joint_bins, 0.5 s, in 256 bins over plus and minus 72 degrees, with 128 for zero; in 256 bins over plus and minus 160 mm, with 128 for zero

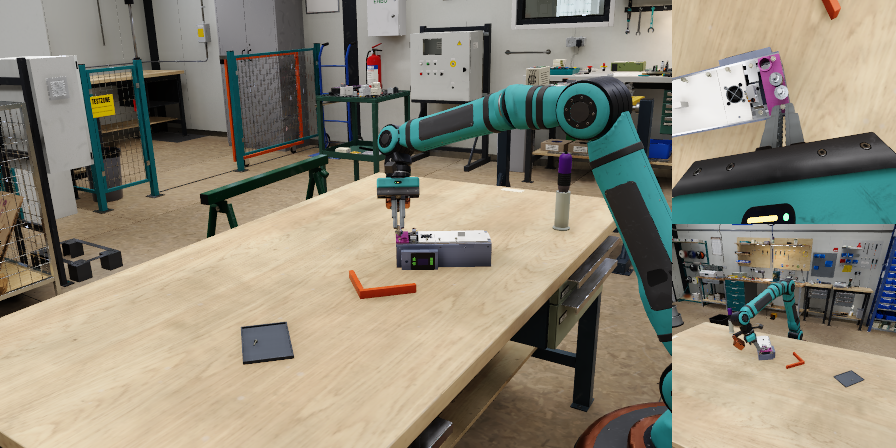R joints 20 23 85 19 91 45, 782 -187 847, -17 42 -89, 93 38 0, 6. Base. Camera 190 1312 1361, 44 -85 -30, -89 -45 -5

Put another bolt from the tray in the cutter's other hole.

128 128 129 128 127 128 0 128 128 128
